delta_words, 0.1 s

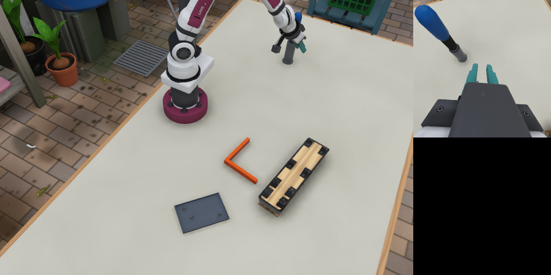R 360 835 1119, 45 79 40, 61 6 -79, 20. Camera 1764, 0 78 63, 100 -1 0

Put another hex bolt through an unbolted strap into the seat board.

R right 15 down 6 near 51 cw 10 tipleft 3 close 3
